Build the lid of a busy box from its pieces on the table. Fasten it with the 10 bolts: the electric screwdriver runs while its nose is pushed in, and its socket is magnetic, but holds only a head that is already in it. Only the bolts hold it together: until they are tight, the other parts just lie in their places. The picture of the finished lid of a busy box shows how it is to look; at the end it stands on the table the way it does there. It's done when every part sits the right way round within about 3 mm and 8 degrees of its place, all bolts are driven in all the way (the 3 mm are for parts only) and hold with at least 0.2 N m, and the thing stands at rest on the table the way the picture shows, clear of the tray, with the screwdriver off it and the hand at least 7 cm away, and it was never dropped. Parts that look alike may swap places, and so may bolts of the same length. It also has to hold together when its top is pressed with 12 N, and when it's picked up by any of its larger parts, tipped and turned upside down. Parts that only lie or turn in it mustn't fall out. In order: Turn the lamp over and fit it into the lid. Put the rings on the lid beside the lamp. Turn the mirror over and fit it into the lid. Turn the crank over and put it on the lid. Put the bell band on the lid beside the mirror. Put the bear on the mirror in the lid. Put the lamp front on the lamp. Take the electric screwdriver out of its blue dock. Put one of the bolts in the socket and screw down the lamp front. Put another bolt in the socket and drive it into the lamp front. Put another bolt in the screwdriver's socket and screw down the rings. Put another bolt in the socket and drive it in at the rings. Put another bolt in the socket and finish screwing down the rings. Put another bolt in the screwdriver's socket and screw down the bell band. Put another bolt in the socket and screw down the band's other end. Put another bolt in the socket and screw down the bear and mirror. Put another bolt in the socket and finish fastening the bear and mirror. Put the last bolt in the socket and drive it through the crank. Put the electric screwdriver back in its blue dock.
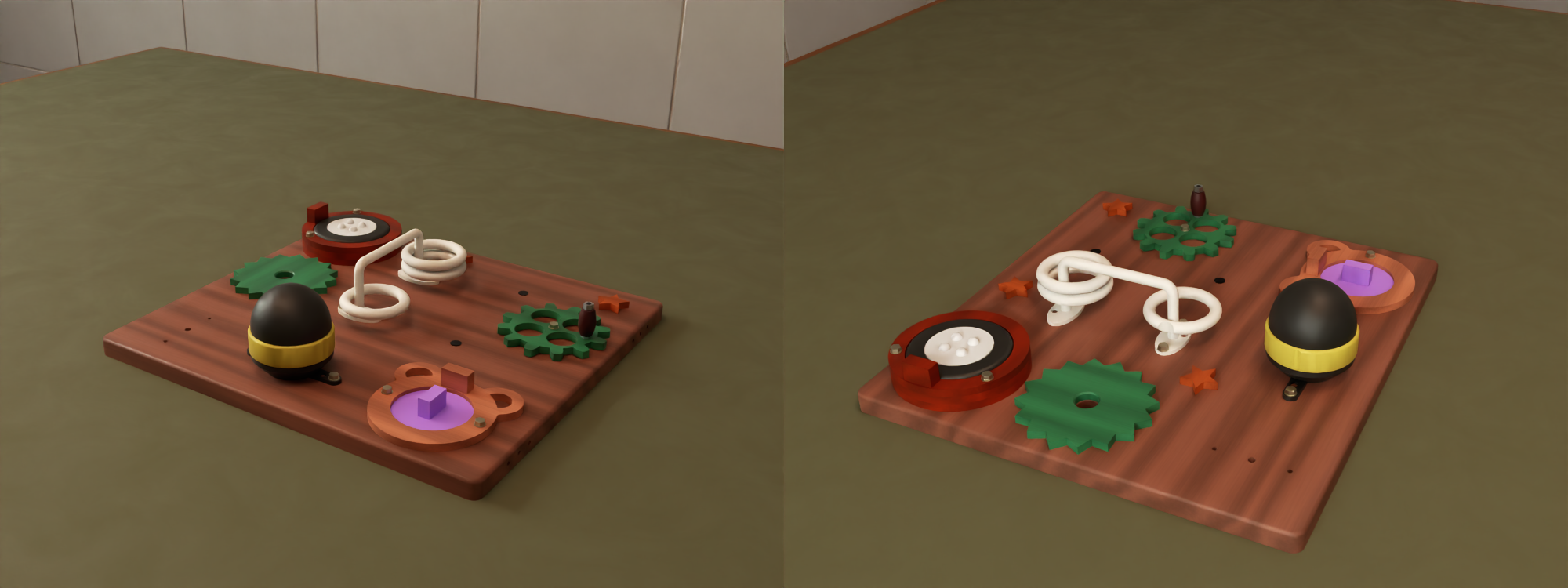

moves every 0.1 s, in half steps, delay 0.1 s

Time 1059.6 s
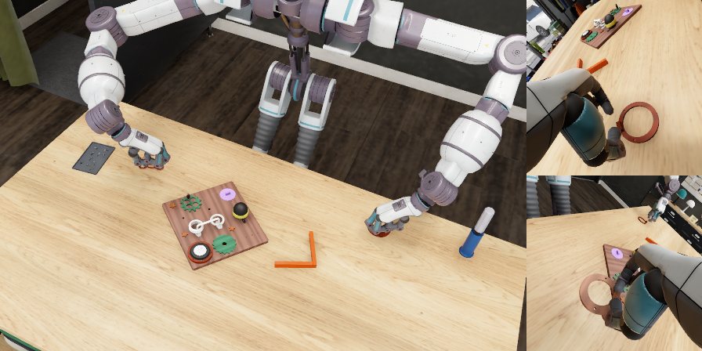C547 R428817554499600500599501487003t524542633i527575635m509556579e377753660 L619841514500600500599500515014t524466633i526417635m509446592e697714581

R592496493500538498500
R592498491498538498500
R594502489498538498500
R594500489498538498500
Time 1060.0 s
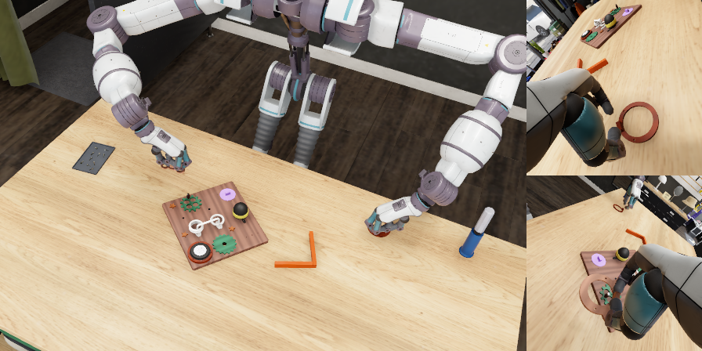C547 R447816552499600501592501461003t524542633i527575635m509556579e378755661 L619841514500600500599500515014t524466633i526417635m509446592e697714580

R594500489498538498500
R590504489498538498500
R584512491498538498500
R574518493498538500500
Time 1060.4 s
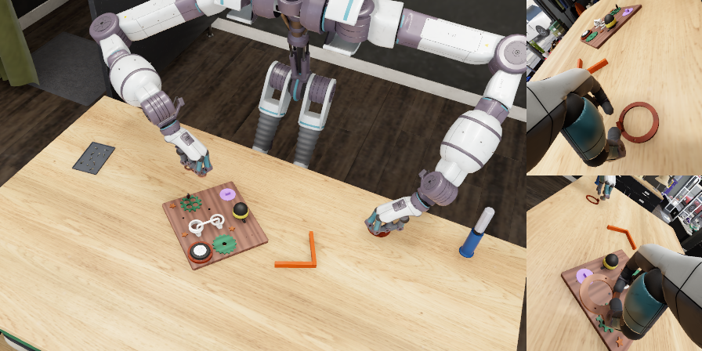C547 R465817550500600501578500438003t524542633i527575635m509556579e380761657 L619841514500600500599500515014t524466633i526417635m509446592e697714581

R566524494498540500500e520540487
R556532494498540500500
R546540496498538500500
R536548497498536500500
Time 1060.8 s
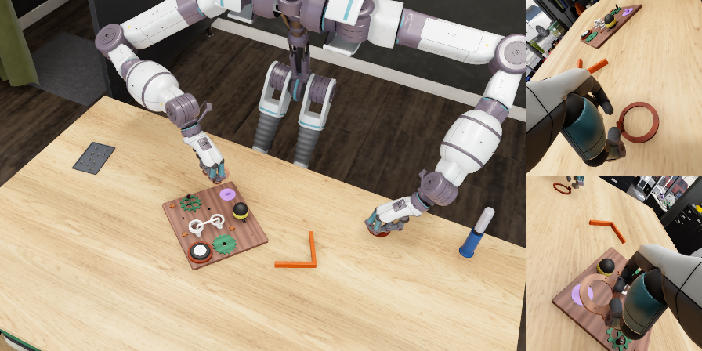C547 R477823549501600501559500419003t524542633i527575635m509556579e385770655 L619841514500600500599500515014t524466633i526417635m509446592e697714581

R528554499498532500500
R520556499498526500500
R510554498498516502500
R504548498498508502500
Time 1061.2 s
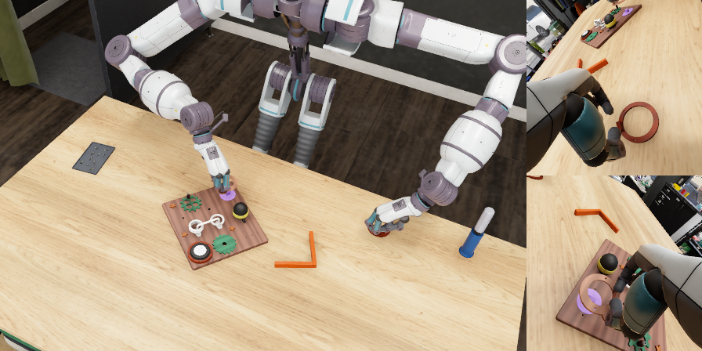C547 R481833548501600500543500410003t524542633i527575635m509556579e391780656 L619841514500600500599500515014t524466633i526417635m509446592e697714581

R502538498
R500530500
R500518498
R500512500
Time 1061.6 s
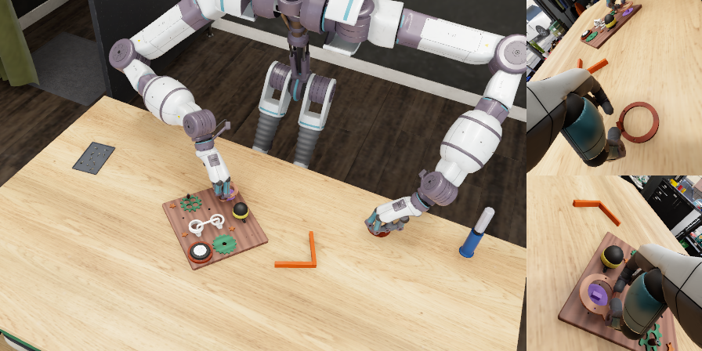C547 R481840548500600500542500409003t524542633i527575635m509556579e393783657 L619841514500600500599500515014t524466633i526417635m509446592e697714581

hold
hold
hold
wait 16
Rt502506498
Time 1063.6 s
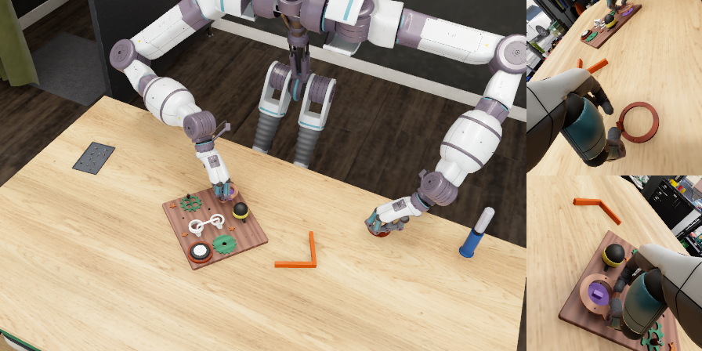C547 R481840548500600499542499409003t524542633i527575635m509556579e394783658 L619841514500600500599500515014t524466633i526417635m509446592e697714581

hold
hold
Rt501508497i502492496
hold
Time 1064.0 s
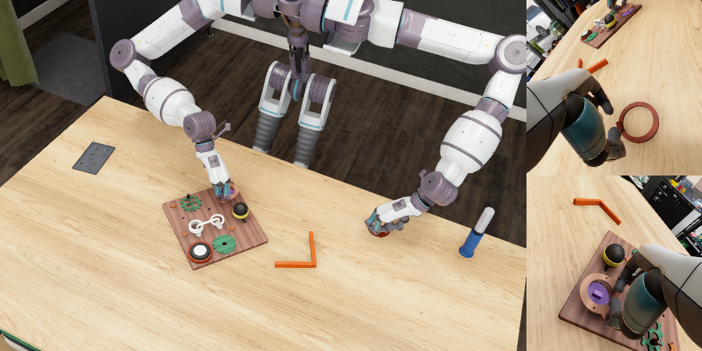C547 R481840548500600499542499409003t525542633i527575635m509556579e394783658 L619841514500600500599500515014t524466633i526417635m509446592e697714581

hold
hold
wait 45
R500502500
R500506500502500498500
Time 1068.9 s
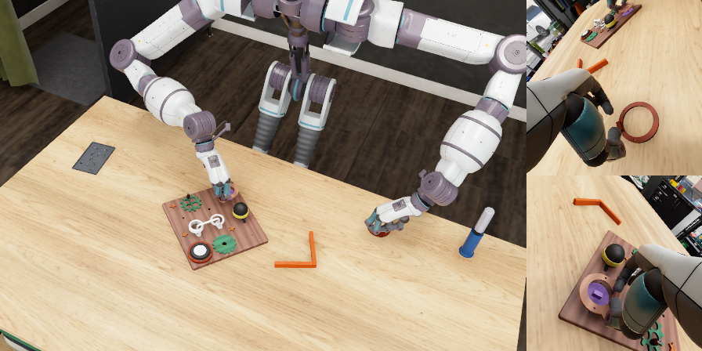C547 R481840548500600499542499409003t525542633i527575635m509556579e394783658 L619841514500600500599500515014t524466633i526417635m509446592e697714581

R500510502
R500514502502502496500
R500518502
R500516500502500498500
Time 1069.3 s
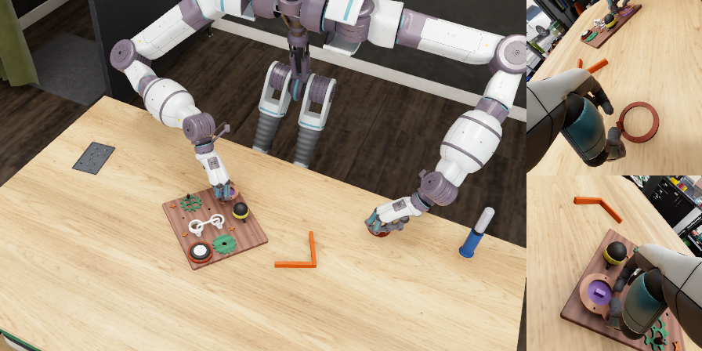C547 R481843548502600501541500409003t525542633i527575635m509556579e394784658 L619841514500600500599500515014t524466633i526417635m509446592e697714581

R500508498
R500502498500498500500
R502500500500500500500
R502500502500504500500
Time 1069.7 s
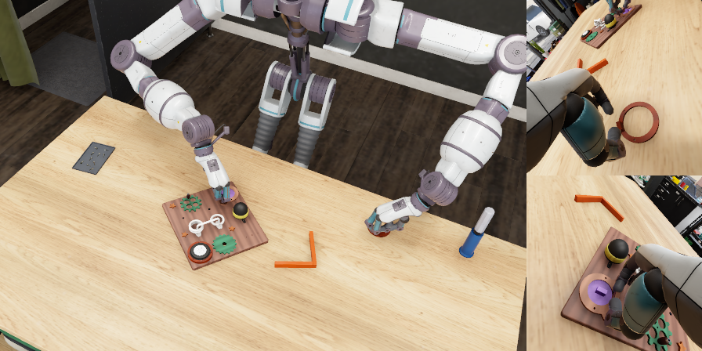C547 R481844548503600501542500409003t525542633i527575635m509556579e394784658 L619841514500600500599500515014t524466633i526417635m509446592e697714581

hold
R500500502500498500500
R498500500500496500500
hold
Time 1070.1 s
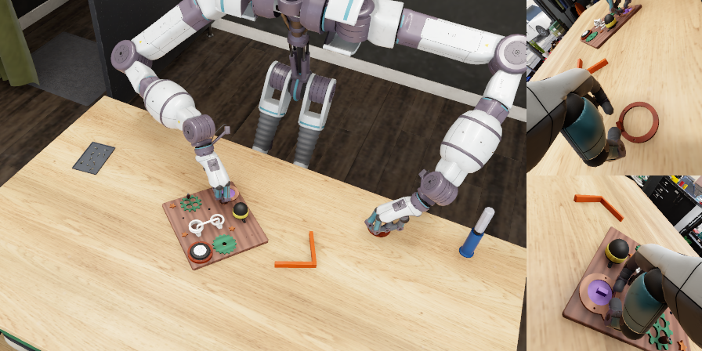C547 R481844549503600502542500409003t525542633i527575635m509556579e394784658 L619841514500600500599500515014t524466633i526417635m509446592e697714581

R498500500500502500500
R498500500500504500500
R500500500
R502500498500498500500
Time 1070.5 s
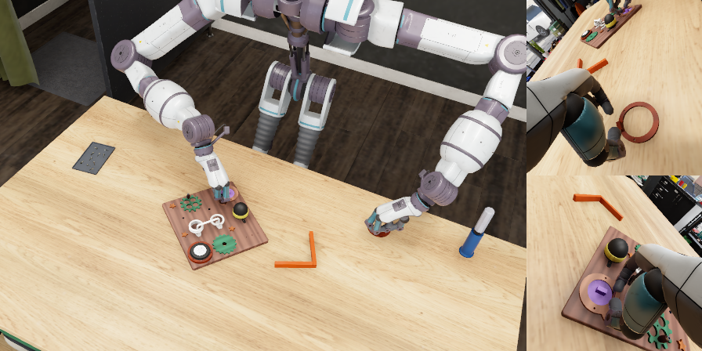C547 R481844549503600502540500408003t525542633i527575635m509556579e394784659 L619841514500600500599500515014t524466633i526417635m509446592e697714581

hold
R500502500
hold
R500502502
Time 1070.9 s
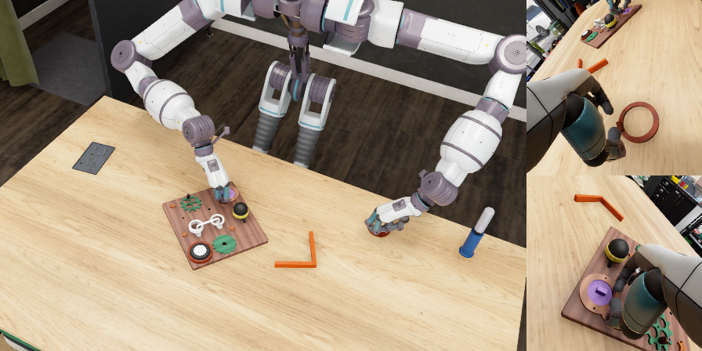C547 R481844548503600502541500409003t525542633i528575635m509556579e394784658 L619841514500600500599500515014t524466633i526417635m509446592e697714581

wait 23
Rt502507497
hold
hold
Ri500492497
hold
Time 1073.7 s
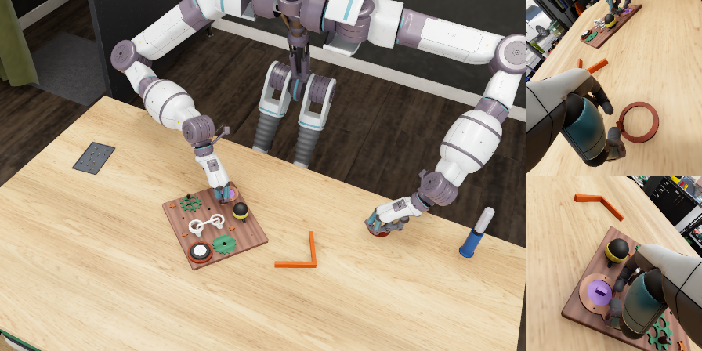C547 R481844548503600502541500409003t525542633i527575635m509556579e394784658 L619841514500600500599500515014t524466633i526417635m509446592e697714581

hold
hold
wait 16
Rt501507497
hold
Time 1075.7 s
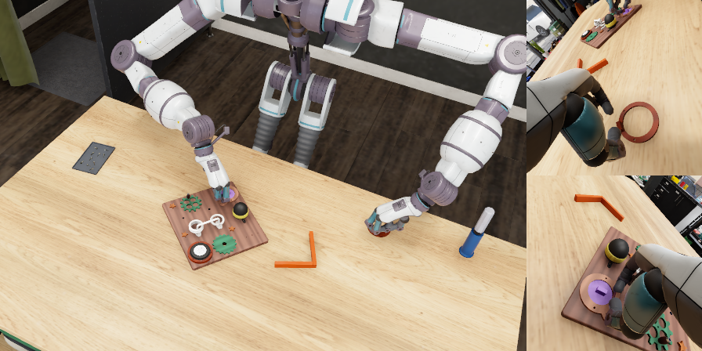C547 R481844548503600502542500409003t525542633i527575635m509556579e394784658 L619841514500600500599500515014t524466633i526417635m509446592e697714581

hold
hold
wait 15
Ri502492496
hold
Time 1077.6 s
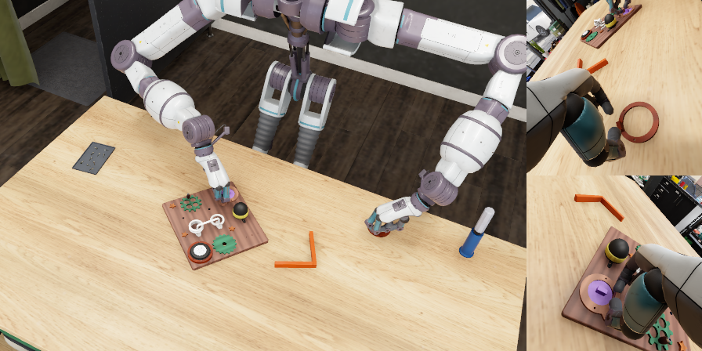C547 R481844548503600502541500409002t525542633i527575635m509556579e394784658 L619841514500600500599500515014t524466633i526417635m509446592e697714581

hold
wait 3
R500498502
R500500502
R500502500
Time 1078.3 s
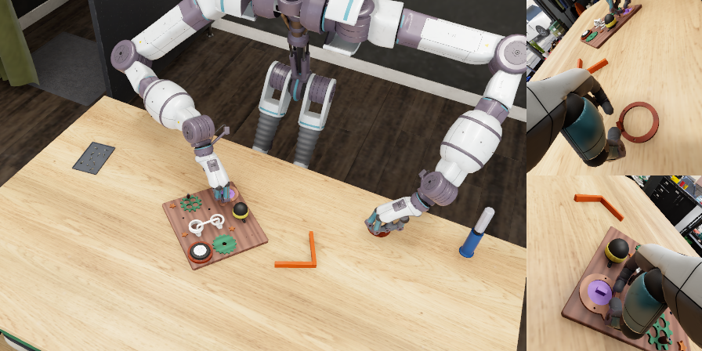C547 R481844549503600502541500409002t525542633i527575635m509556579e394784658 L619841514500600500599500515014t524466633i526417635m509446592e697714581

hold
R500502498502500500500
R500502498502498500500
hold
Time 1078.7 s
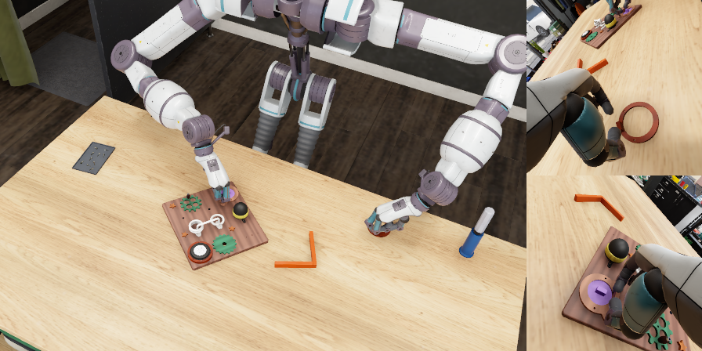C547 R481844548503600503541501409002t525542633i527575635m509556579e394784658 L619841514500600500599500515014t524466633i526417635m509446592e697714581

hold
R502502500500504500500
hold
R500502502500500500500e496494498
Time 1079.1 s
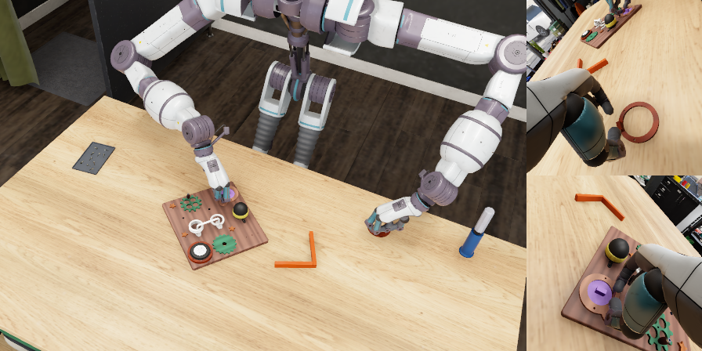C547 R481844548503600503541501409002t525542633i527575635m509556579e395784658 L619841514500600500599500515014t524466633i526417635m509446592e697714581

R500502502500496500500 Le502506504
R498502500500496500500
hold
R498500502500504500500
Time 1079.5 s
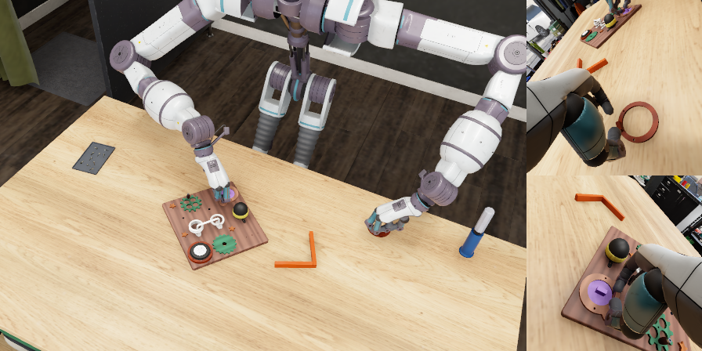C547 R481845548503600503542501409002t525542633i527574635m509556579e393784657 L619841514500600500599500515014t524466633i526417635m509446592e698714581

R500500500
R502500500500500500500
hold
hold
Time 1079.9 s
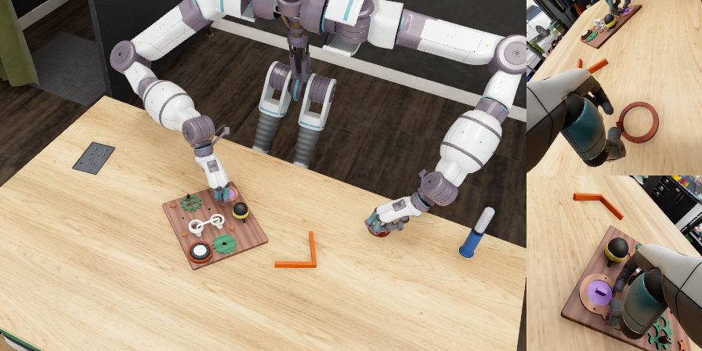C547 R481845548503600503541501409002t525542633i527574635m509556579e394784657 L619841514500600500599500515014t524466633i526417635m509446592e698714581

R500502500
hold
R500504500
R500502500
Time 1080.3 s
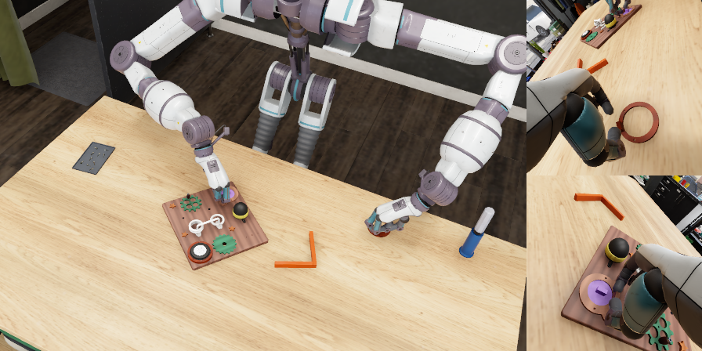C547 R481845548503600503541501409002t525542633i527574635m509556579e394784657 L619841514500600500599500515014t524466633i526417635m509446592e698714581

hold
Rt500508497
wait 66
Rt500503499i500497499
Rt500499500i500500501
Ri500501500
Rt500499500
Rt500498500i500502499
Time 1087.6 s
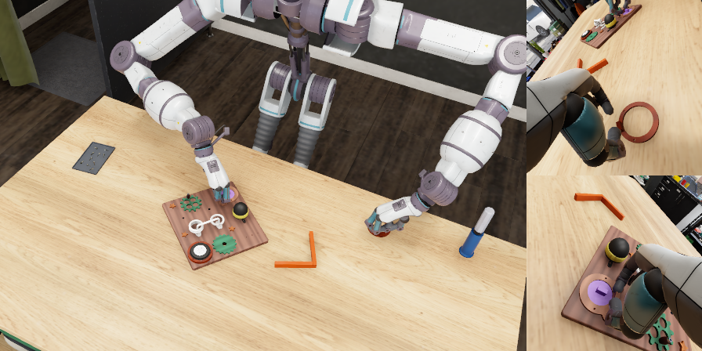C547 R481845548503600503541501409003t525542633i527575635m509556579e394784657 L619841514500600500599500515014t524466633i526417635m509446592e698714581

Rt500497500i500503500m500499502
Rt500494500i499506500m500499507
Rt500493500i499506500m500498509
Ri499504500m500499509
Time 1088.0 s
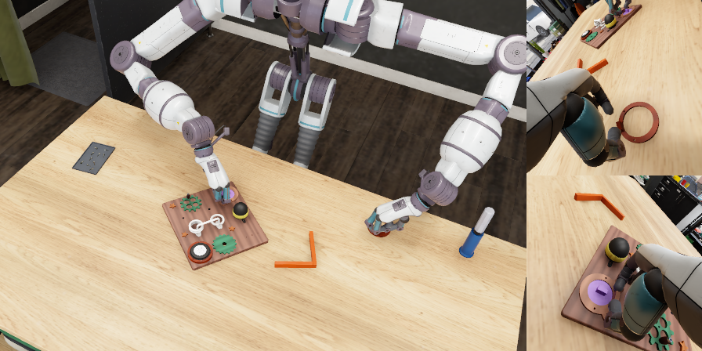C547 R481845548503600503541501409011t525536633i527581635m509554585e394784657 L619841514500600500599500515014t524466633i526417635m509446592e698714581

Rm500500507
Rt499499500m500501504
Rm500501502
hold
Rm500500501
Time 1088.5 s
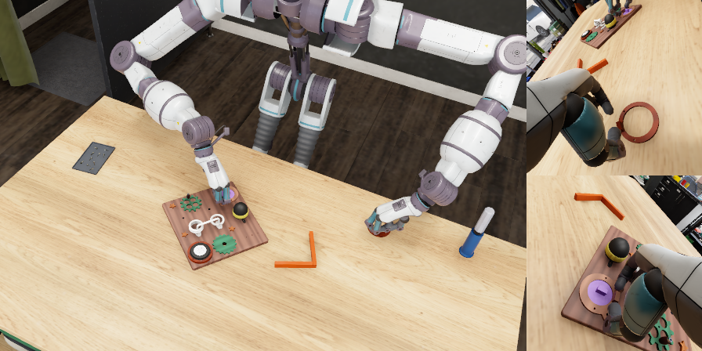C547 R481845548503600503541501409014t524534633i526582635m509554593e394784657 L619841514500600500599500515014t524466633i526417635m509446592e698714581

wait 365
R500498500
R500492500
R500482500
R500470500
R500458500
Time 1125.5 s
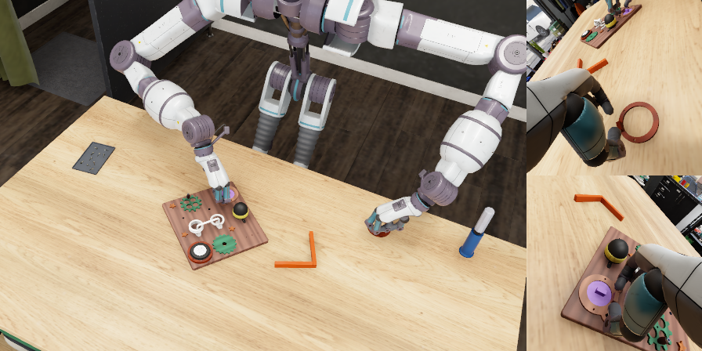C547 R481843548503600503541501409014t524534633i526582635m509554593e393783657 L619841514500600500599500515014t524466633i526417635m509446592e698714581

R500448500
R498444498e488474490
R492444498500500500500
R480444495496498498500i499501500
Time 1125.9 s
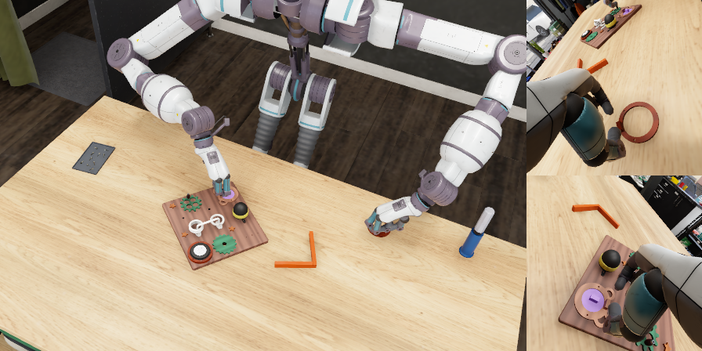C547 R481832548502600502541501409014t524534633i526582635m509554593e391778655 L619841514500600500599500515014t524466633i526417635m509446592e697714581

R464448497492498496500
R446444492488498494500
R430442490486498494500
R420446487484498491500
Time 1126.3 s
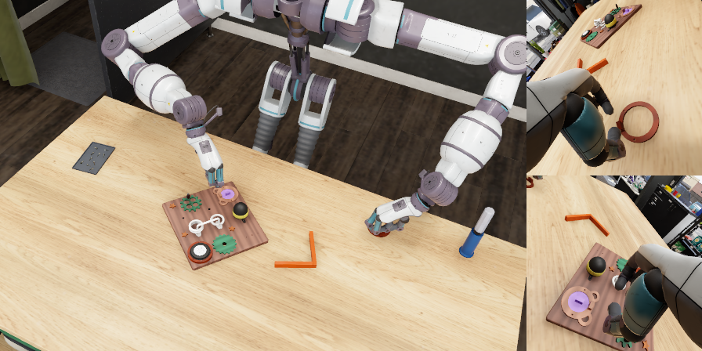C547 R475822547505600497542495410015t524534633i526583635m509554593e386773659 L619841514500600500599500515014t524466633i526417635m509446592e697714581

R416448487482500491500
R416450487482500491500
R414450489482498491500
R416450489482498491500
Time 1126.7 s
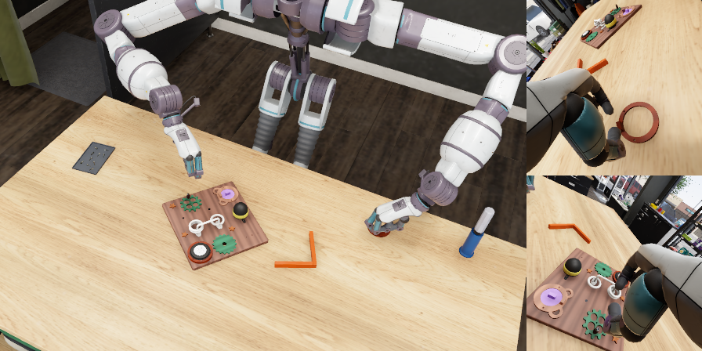C547 R456809543511598484543481412015t524534633i526583635m509554593e379757674 L619841514500600500599500515014t524466633i526417635m509446592e697714581

R420454489482498491500
R432460490484498493500
R444466492488498494500
R460474497492500496500
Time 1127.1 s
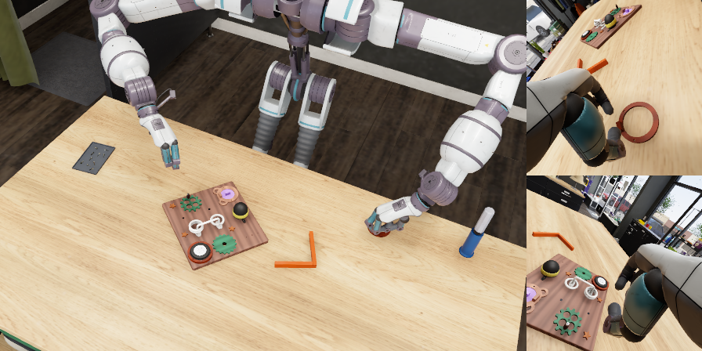C547 R442801541516595474543469415015t524534633i526583635m509554593e376749680 L619841514500600500599500515014t524466633i526417635m509446592e697714581

R474484499494500498500
R486492500
hold
hold
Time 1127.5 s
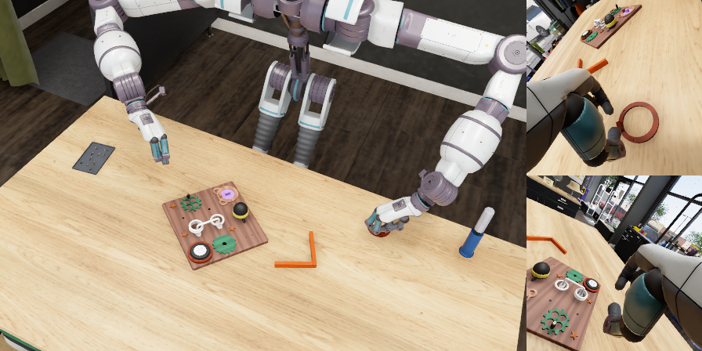C547 R436797540518594470543465417015t524534633i526583635m509554593e375745684 L619841514500600500599500515014t524466633i526417635m509446592e697714581

R500500500
hold
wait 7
R498500498
R496500496498502500500e498494498
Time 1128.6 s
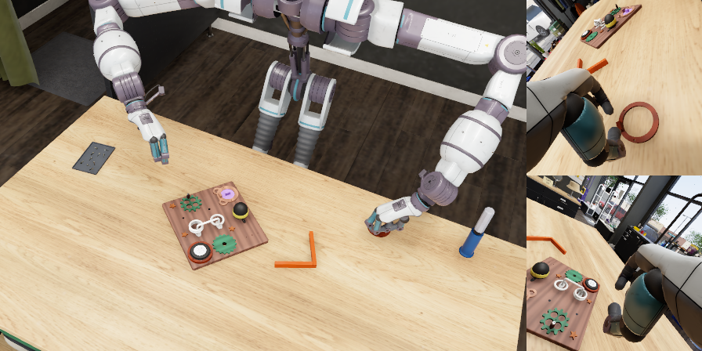C547 R436797540518594470543465417015t524534633i526583635m509554593e375745684 L619841514500600500599500515014t524466633i526417635m509446592e697714581

R494498494498504500500
R492496492496506500500
R490494488496508500500
R488492486494508500500
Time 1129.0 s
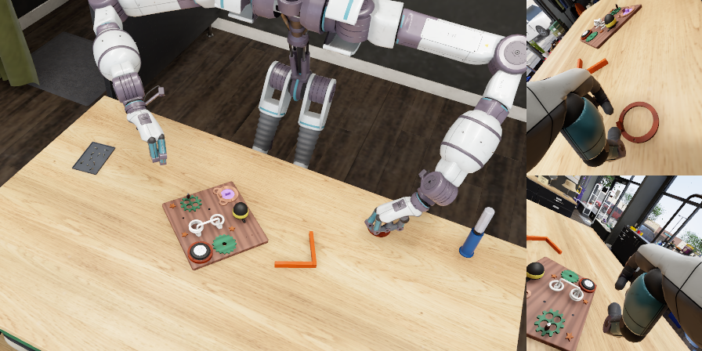C547 R435796538517593467539463416015t524534633i526583635m509554593e375745684 L619841514500600500599500515014t524466633i526417635m509446592e697714581

R487490484494510500500e500498500
R485490483492510500500
R485486481490510500500e500496500
R487486480488510500500
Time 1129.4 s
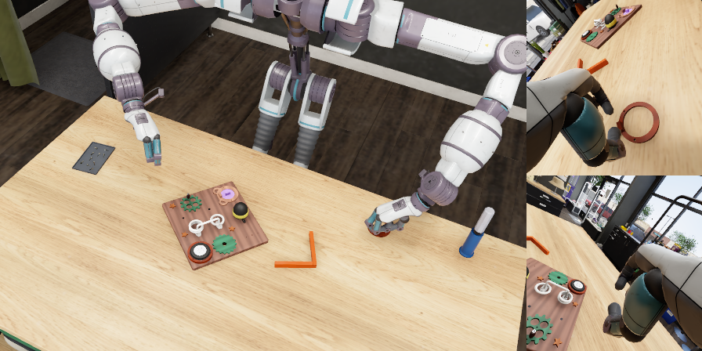C547 R432794535515591461533458415015t524534633i526583635m509554593e375744684 L619841514500600500599500515014t524466633i526417635m509446592e697714581

R485480477486512500500e500500500
R487478478486512498500
R487472478484510497500e498498500
R491470480484508497500e498498500
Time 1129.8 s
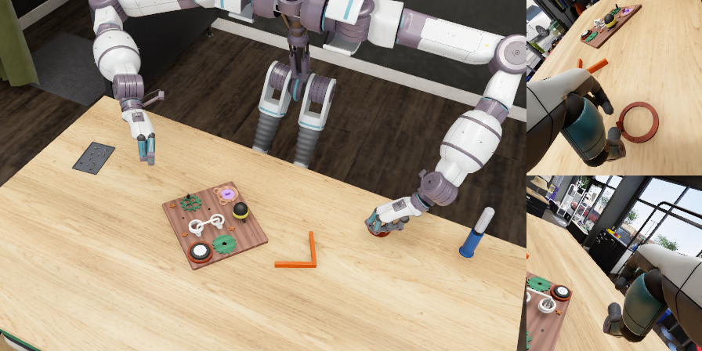C547 R429789530513587451526450417015t524534633i526583635m509554593e375745684 L619841514500600500599500515014t524466633i526417635m509446592e697714581

R493468480482506497500e500498500
R497466480480504495500e502502502
R501466482480502495500e502502502
R504466486482500493500e500504500
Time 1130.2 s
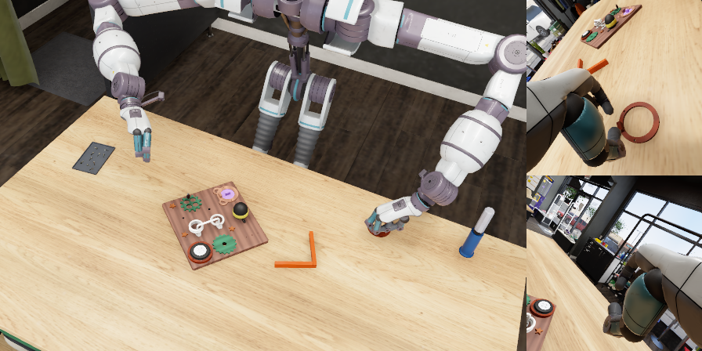C547 R428783526513580442522440423015t524534633i526583635m509554593e375744684 L619841514500600500599500515014t524466633i526417635m509446592e697714581

R508464488482498493500e500504502
R514466492482496493500e500504502
R518464497482492493500
R524472501486490494500e502504502
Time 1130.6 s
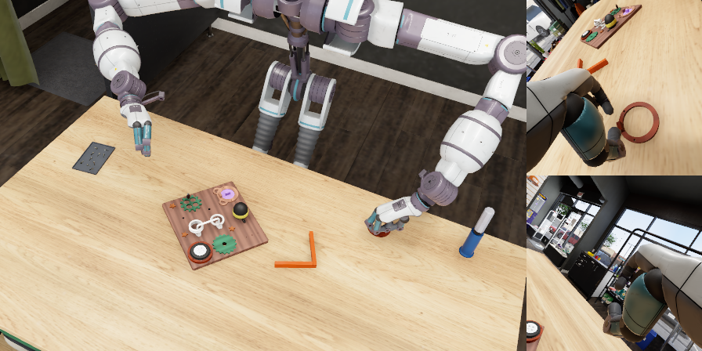C547 R431774523519571432521429433015t524534633i526583635m509554593e375745684 L619841514500600500599500515014t524466633i526417635m509446592e697714581

R526478505488488494500
R528480507490486496500
R530490511494484496500
R532492513496482498500e498494498
